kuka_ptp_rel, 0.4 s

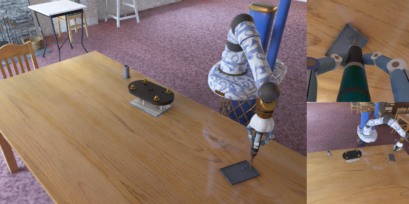R joints -27 53 26 77 -22 57 -21, 460 383 165, -6 1 -100, 22 97 -1, 22, tips 0 -26 145, 15 7 145, -12 6 145. Torso joints 596. Base. Camera 1382 713 933, -59 -60 -54, -72 70 0

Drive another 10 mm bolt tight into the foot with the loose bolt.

PTP_REL {A1 -0.43, A2 0.82, A3 -0.21, A4 -0.49, A5 -0.18, A6 -0.36, A7 0.21}
GRIP(6.5)
